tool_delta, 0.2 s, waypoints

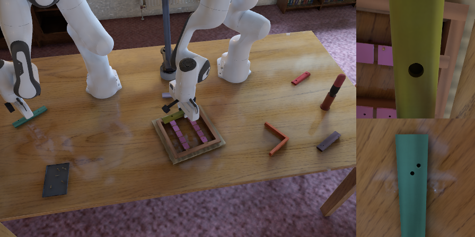R -730 1079 943, 1 100 0, 70 -1 -72, 50. L 24 1053 921, -5 100 -1, -51 -2 86, 31. Camera 1137, 0 77 64, 100 0 0

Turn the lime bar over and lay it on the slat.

R499499509500500500500 L491502524502494512494
